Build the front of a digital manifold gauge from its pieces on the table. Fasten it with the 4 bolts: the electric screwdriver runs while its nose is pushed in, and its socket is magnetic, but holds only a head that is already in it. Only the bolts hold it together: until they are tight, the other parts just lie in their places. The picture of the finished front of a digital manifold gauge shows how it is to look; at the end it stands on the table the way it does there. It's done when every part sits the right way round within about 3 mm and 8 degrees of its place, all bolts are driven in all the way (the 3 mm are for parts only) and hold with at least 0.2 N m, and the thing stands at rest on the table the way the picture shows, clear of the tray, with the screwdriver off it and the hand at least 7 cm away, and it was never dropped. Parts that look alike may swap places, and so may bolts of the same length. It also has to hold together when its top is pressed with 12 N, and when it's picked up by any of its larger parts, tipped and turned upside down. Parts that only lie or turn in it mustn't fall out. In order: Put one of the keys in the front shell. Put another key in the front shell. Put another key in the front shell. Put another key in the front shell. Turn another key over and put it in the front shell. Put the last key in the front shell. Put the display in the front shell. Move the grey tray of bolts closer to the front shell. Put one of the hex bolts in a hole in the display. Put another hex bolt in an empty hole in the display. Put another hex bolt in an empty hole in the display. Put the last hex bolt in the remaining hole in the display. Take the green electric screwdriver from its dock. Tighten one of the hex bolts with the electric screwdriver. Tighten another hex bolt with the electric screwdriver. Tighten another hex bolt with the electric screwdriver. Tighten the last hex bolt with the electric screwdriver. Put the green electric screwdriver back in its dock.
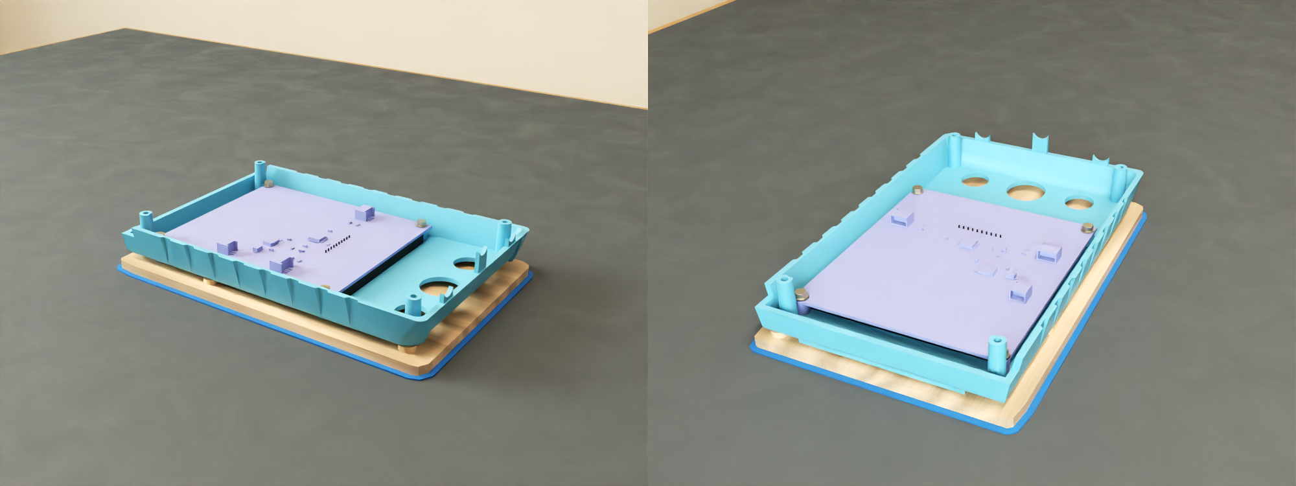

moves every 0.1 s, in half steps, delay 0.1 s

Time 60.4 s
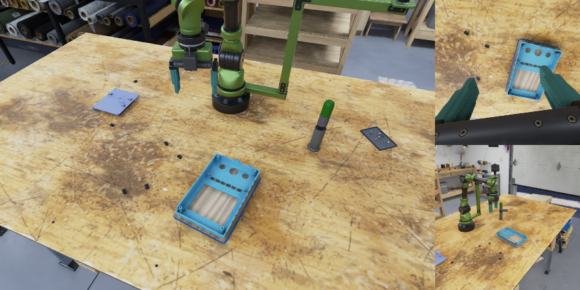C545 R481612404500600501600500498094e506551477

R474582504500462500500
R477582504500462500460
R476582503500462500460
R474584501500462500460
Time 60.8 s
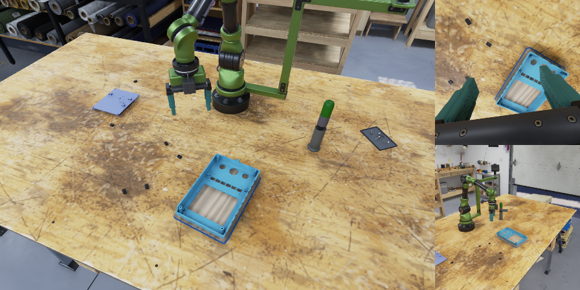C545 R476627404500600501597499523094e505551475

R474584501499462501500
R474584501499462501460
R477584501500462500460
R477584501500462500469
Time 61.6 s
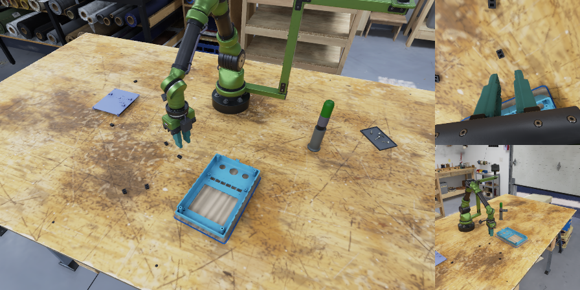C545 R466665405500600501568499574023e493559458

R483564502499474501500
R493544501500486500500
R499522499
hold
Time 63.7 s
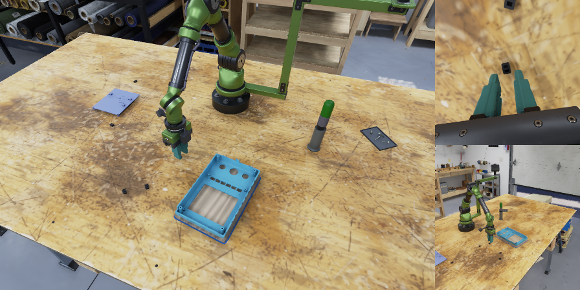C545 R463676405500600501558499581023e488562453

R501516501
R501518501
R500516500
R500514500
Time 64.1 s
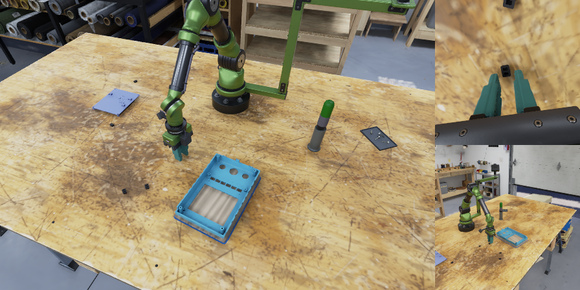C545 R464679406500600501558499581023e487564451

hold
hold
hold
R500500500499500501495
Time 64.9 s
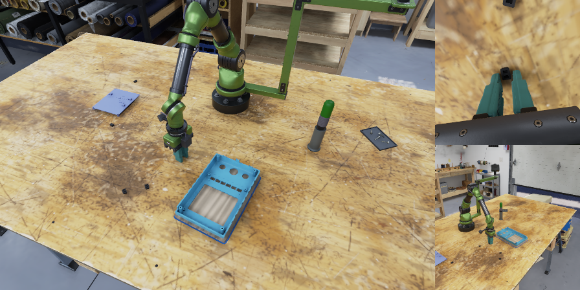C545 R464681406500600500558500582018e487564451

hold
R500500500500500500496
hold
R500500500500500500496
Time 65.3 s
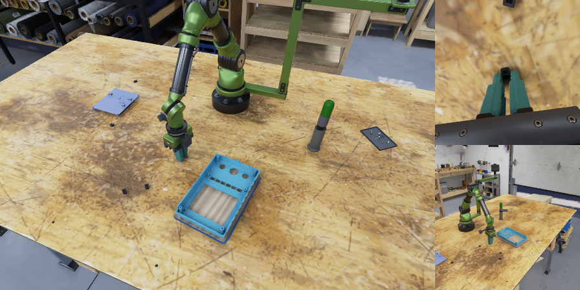C545 R464681406500600500558500582012e487564451

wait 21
R500494500
R500484500
R500468500
R499448501
R509438492
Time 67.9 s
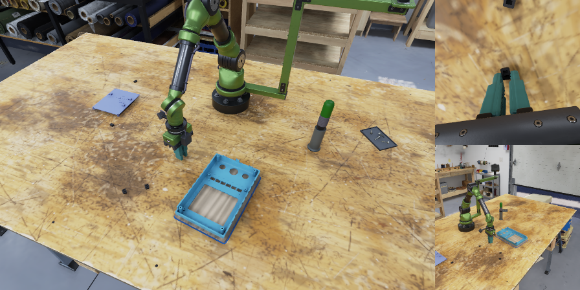C545 R464676406500600500558500581012e489561455

R530442473501496499500
R552458456501494499500
R569480442500492500500
R579496435500492500500
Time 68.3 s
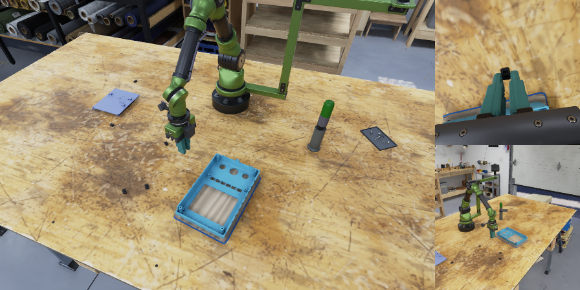C545 R469666401500600500556499583012e493559456

R579502435500492500500
R577502437500492500500
R575506436500492500500
R561518446499494499500
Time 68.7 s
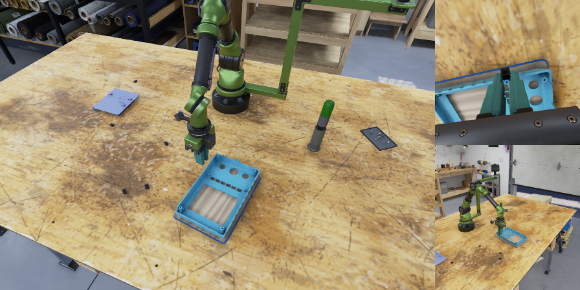C545 R486665387500600501551499586012e497563449

R537536467499496499500
R516544485
R504538496
R501526499
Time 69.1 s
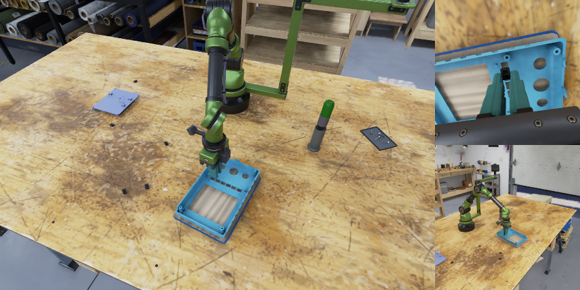C545 R495671379500600501548499588012e499568441

hold
hold
hold
hold
hold
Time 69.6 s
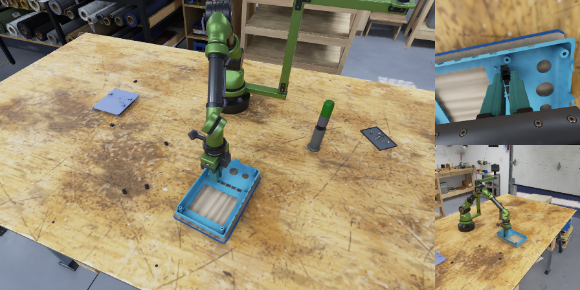C545 R495675379500600500548499588012e499569440

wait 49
R500504500499500501500
R500512500
R499514499
hold
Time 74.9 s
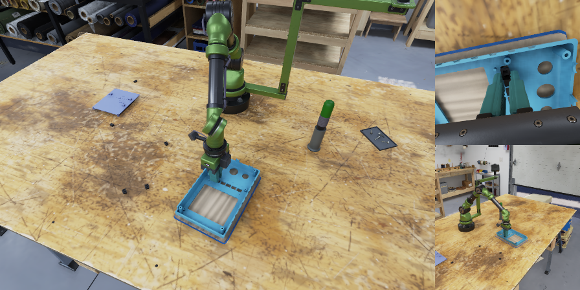C545 R495676379500600500548500588012e499569439

R499504499
hold
hold
R499500499
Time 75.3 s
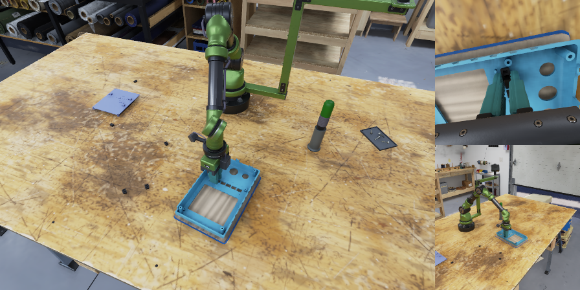C545 R495677379500600500548500588012e499570439

R500502500
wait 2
R501500501
R501502501
R500504500
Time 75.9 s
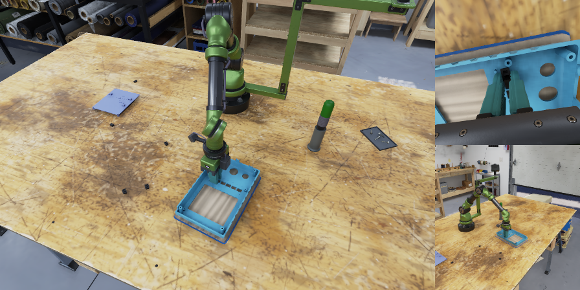C545 R495677379500600500548500588012e499570439

hold
hold
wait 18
R500502500499500501514
R500502500499500501504
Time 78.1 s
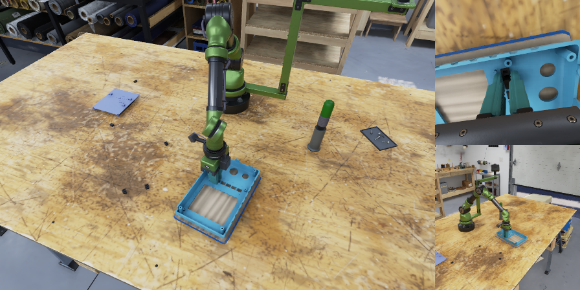C545 R495678379500600500548500588012e499570438

hold
hold
hold
hold
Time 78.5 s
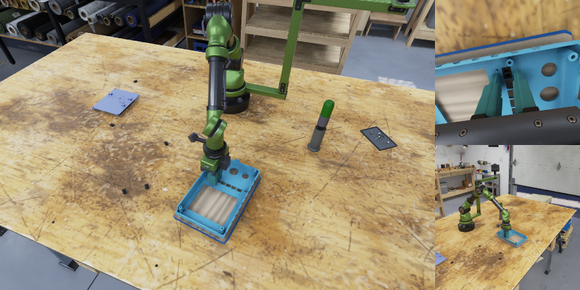C545 R495678379499600499548501588021e499570439

R497502497500500500500
hold
hold
hold
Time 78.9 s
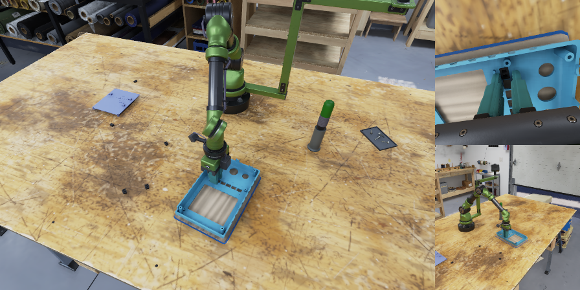C545 R495678379500600500548500588017e499570438

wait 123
R497498497
R497488497
R491472505499502501507
R479458519500506500500
R461458535500512500500
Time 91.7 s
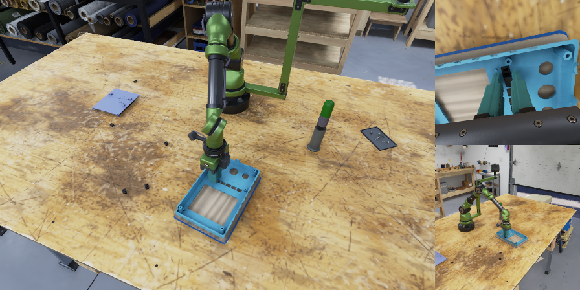C545 R494674380499600500549501587016e499567442

R445472549500518500500
R433484563500522500500
R427490568500524500500
R429494568500522500500
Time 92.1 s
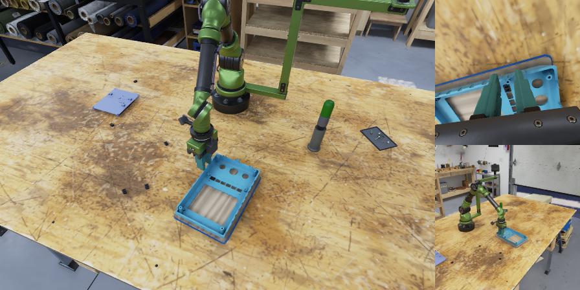C545 R481668391499600499561501580023e496561451

R431500567501522499500
R430502565503522500500
R430506562501522501500
R430508565500522500500
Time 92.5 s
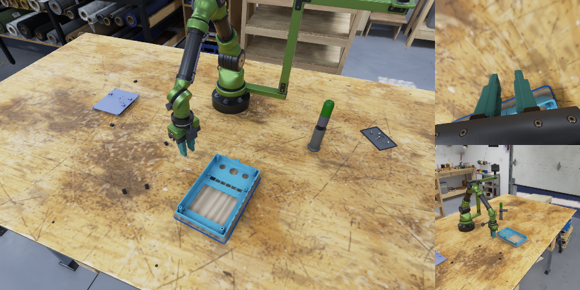C545 R468668403500600500571500570023e493559457

R431510567500524500500
R436514560500522500500
R446522551501518499500
R461528537503512500500
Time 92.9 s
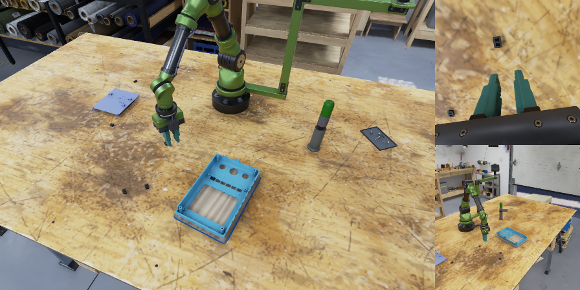C545 R454670417500600500582500557023e489559461

R480528520
R493522507
hold
hold
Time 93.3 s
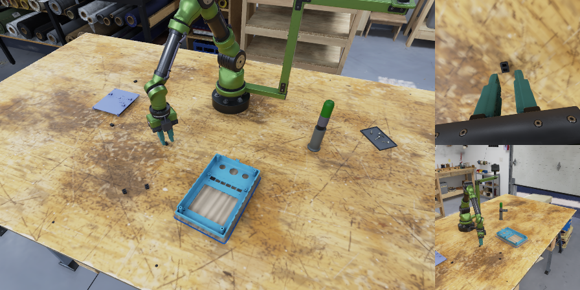C545 R448676422500600501585499553023e484561460

R501500499
hold
hold
hold
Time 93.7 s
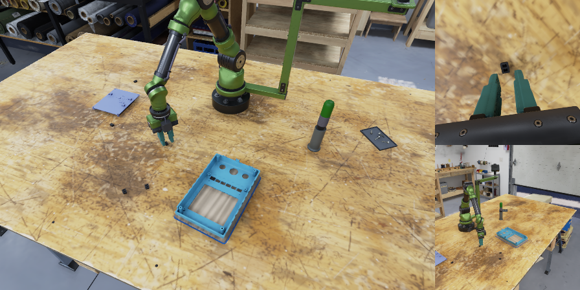C545 R449676422500600501585500553023e484561460

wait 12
R499504501
R499508501e501504492
R499514501
R497516500
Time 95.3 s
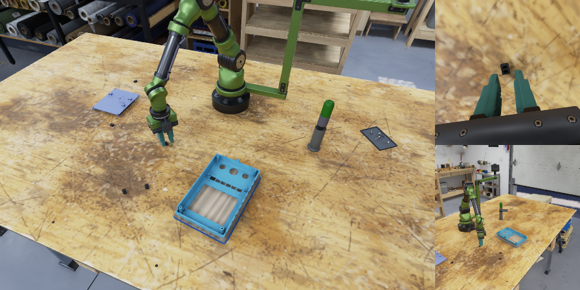C545 R448677422500600501585500553023e484561459

R497516500
R499514499
R500512500
R500506500497500500500
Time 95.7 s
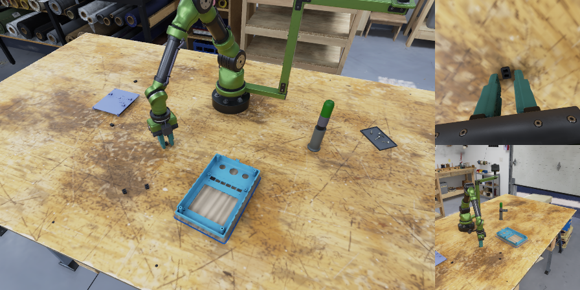C545 R448680422500600501585499553023e483563457

hold
hold
R500500500500500500495
hold
hold
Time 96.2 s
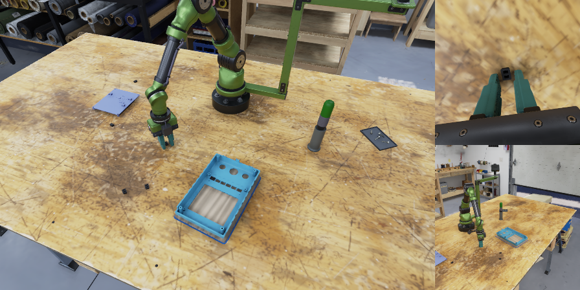C545 R448681422500600500585500553023e482563457

hold
R500500500500500500495
hold
R500500500500500500496
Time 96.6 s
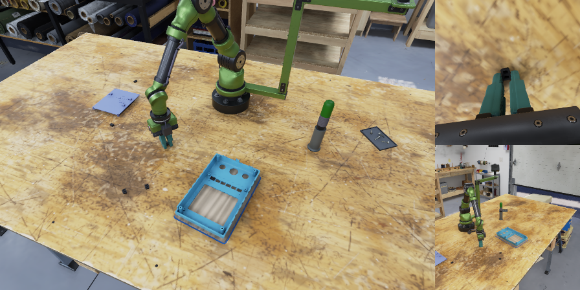C545 R448681422500600500585500553013e482563457

hold
R500500500500500500496
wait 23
R500492500
R500480500
R501462499
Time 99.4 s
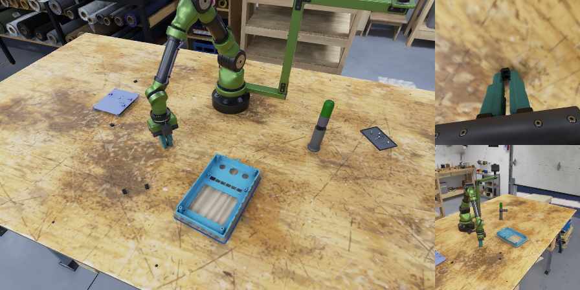C545 R448680422500600500585500553012e483563457

R504442499
R519436486500494500500
R540446464501488499500
R560466444503482500500
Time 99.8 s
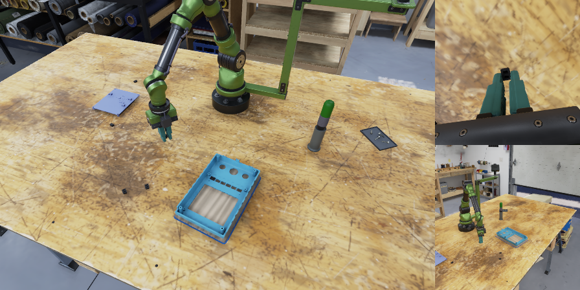C545 R450669421500600499584500554012e488558463

R571480432500480500500
R578490428500478500500
R578494431500478500500
R579498432500476500500
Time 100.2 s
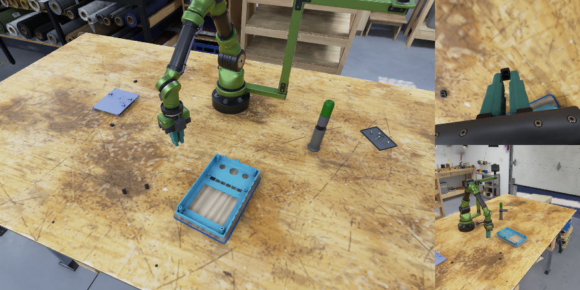C545 R464664407500600500576500565012e493558460

R578498431499476499500
R576502429499478499500
R578504431499478499500
R578508434500478500500
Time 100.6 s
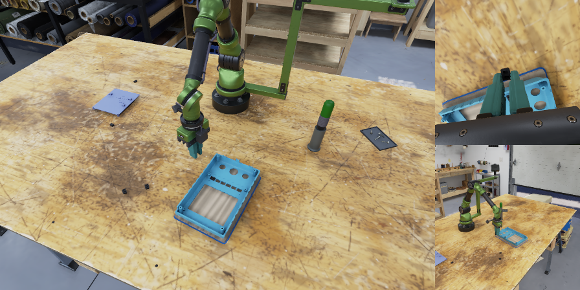C545 R482664391500600500562500579012e497561451

R575512434500478500500
R561526446500482500500
R543542461499488499500
R523546477497492500500
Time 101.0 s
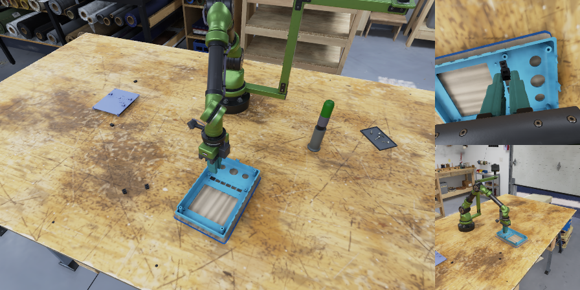C545 R496667379500600501551499586012e500566443

R510538491
R503522497
hold
R499502501
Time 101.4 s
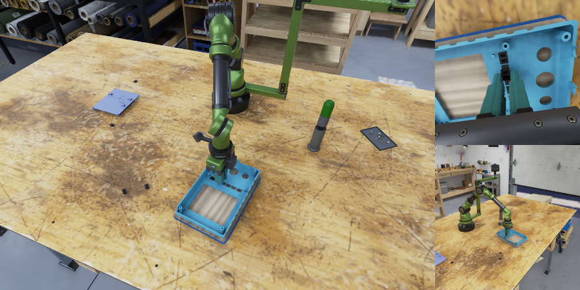C545 R499675376500600500548500588012e500570438

hold
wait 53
R500502500
R500508500
R500512500501502501500
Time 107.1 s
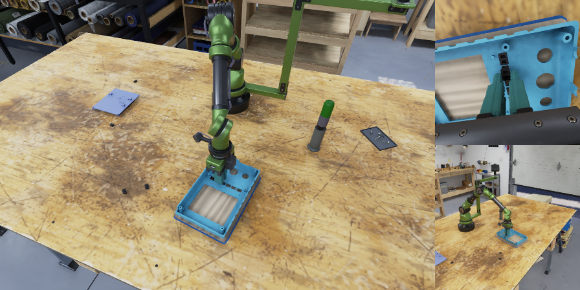C545 R499675376500600500548500588012e500570438

R500510500
hold
R497502500
hold
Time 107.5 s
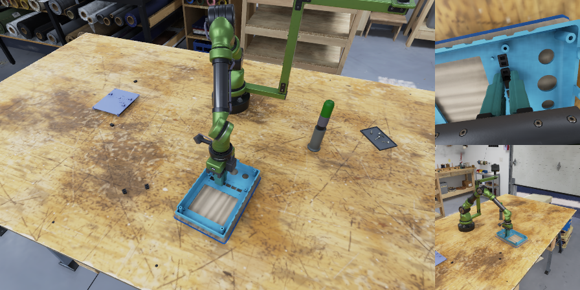C545 R499677376499600500549500587012e501571437

R499500499
R501500499
R501502499
hold
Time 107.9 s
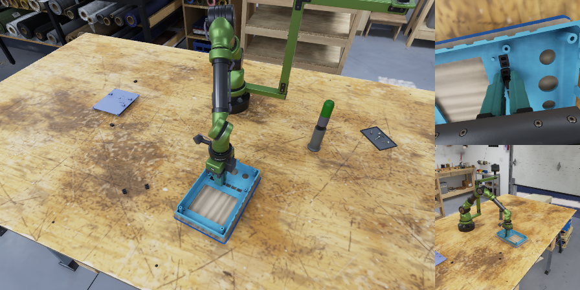C545 R499677376499600500548500587012e500571437

R501502501
hold
R501504501
hold
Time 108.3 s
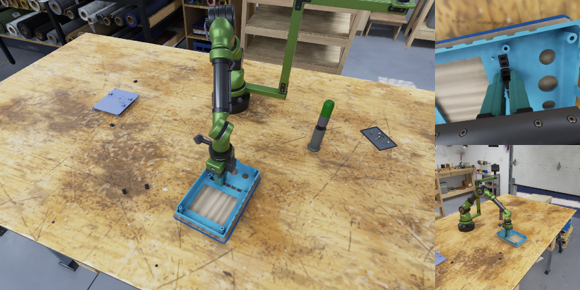C545 R499677376499600500548500587012e501571437

R500504500
hold
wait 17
R500500500500500500515
R500500500500500500504
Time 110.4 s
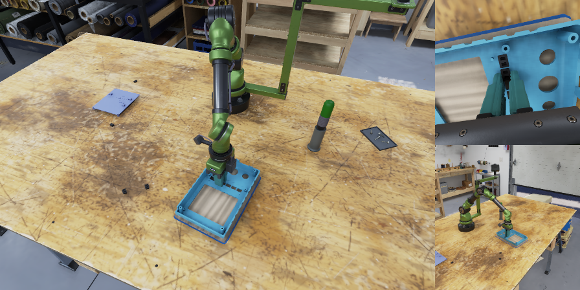C545 R499678376499600500548500587012e500571437

hold
hold
R501502501500500500495
R499502499499498501495
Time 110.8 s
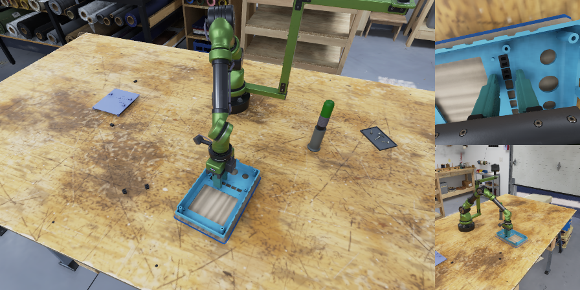C545 R499678377499600501548500587016e500571437

hold
hold
R501502501500500500494
hold
